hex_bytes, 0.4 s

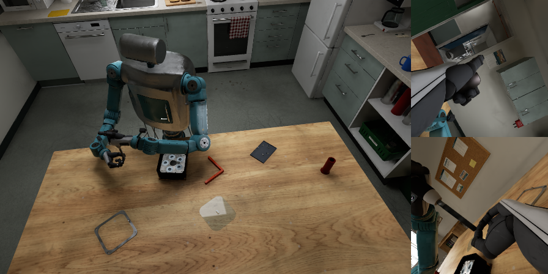R -439 985 736, 99 -11 2, 2 -2 -100, 0, tips 18 41 106, 19 53 108, 7 45 63. L -480 785 780, -62 -33 71, 77 -7 64, 0, tips 66 -95 79, 21 -31 69, 5 -32 60. Base. Camera 1902, -2 75 67, 100 3 0

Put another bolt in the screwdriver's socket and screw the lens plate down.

8077FC80D800800800FF37FF7FF80D800800800800800800800800800800800800FFF800800800800800800800800800800800800
